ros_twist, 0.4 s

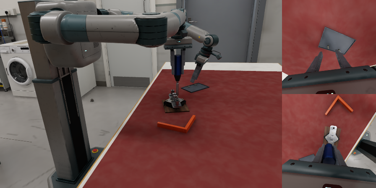R 551 71 181, 0 0 -100, -96 -29 0, 34. L 621 371 46, -33 8 -94, -24 -97 0, 56. Base. Camera 672 -957 488, -28 88 -38, 96 27 -6

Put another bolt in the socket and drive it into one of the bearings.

right_twist: {linear: {x: 0.009, y: -0.005, z: -0.001}, angular: {x: 0.00, y: 0.00, z: 0.00}}
right_gripper: {position: 0.024}
left_twist: {linear: {x: 0.000, y: 0.000, z: 0.000}, angular: {x: 0.00, y: 0.00, z: 0.00}}
left_gripper: {position: 0.056}
cmd_vel: {linear: {x: 0.000, y: 0.000}, angular: {z: 0.000}}
